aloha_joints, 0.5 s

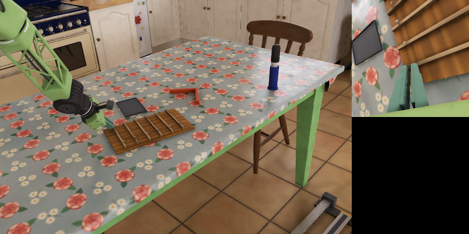R joints -15 55 94 -99 15 160, 1047 190 23, 59 -12 -80, -65 -65 -38, 5. Torso joints 609. Base. Camera 250 -506 633, 77 40 -50, 43 -90 -7
[-0.254, 0.963, 1.633, -1.729, 0.266, 2.800, 0.05, 0.609, 0.000, 0.000, 0.000]

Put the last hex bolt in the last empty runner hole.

[-0.254, 0.967, 1.632, -1.736, 0.266, 2.808, 0.02, 0.609, 0.000, 0.000, 0.000]
